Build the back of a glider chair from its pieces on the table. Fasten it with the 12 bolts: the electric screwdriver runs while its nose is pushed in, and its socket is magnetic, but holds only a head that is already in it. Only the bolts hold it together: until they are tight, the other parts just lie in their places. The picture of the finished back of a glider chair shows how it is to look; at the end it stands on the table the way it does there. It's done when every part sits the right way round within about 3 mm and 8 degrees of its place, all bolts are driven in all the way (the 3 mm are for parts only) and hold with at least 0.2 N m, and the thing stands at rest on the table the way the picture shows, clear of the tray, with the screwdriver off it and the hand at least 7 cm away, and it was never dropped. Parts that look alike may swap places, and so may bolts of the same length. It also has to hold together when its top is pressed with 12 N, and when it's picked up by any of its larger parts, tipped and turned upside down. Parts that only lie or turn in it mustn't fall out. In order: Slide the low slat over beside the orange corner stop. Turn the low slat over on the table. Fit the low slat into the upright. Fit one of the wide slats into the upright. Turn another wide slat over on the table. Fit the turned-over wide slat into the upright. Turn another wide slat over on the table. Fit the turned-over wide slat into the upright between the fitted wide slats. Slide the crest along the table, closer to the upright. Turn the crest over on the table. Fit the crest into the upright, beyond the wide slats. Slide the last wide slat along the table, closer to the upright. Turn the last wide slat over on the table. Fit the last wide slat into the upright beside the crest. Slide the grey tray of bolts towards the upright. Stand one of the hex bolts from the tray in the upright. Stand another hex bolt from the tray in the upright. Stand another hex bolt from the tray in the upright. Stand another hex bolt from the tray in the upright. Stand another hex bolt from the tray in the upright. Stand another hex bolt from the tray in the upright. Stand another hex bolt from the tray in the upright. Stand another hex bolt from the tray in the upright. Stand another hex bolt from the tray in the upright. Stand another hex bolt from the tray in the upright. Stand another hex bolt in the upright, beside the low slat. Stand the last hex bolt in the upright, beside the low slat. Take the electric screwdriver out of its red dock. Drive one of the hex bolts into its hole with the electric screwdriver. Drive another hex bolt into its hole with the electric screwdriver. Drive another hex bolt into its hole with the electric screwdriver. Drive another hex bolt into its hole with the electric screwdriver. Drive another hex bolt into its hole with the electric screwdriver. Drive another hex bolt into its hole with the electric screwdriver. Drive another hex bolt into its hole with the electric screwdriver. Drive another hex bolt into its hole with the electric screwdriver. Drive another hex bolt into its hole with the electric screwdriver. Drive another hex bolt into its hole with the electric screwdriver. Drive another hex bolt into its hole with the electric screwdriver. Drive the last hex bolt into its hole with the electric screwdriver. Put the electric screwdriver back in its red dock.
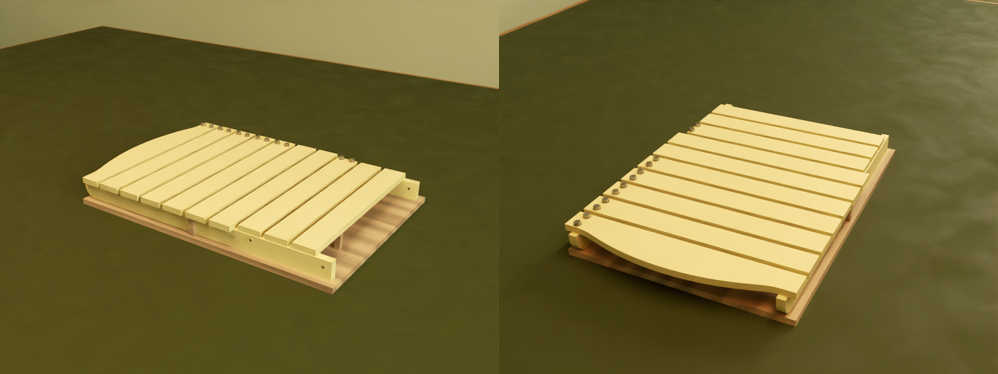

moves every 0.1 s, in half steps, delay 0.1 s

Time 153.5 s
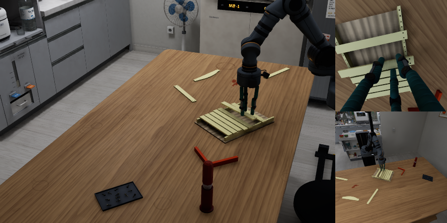C530 R586719635502600497591497459035e621598640

R508524506501500499500
R506522506
R503516503
R501512501
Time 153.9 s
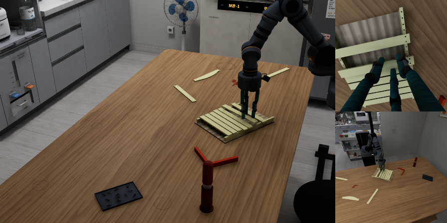C530 R588724636503600498591497459035e619600640

R500508500
R500508500
hold
hold
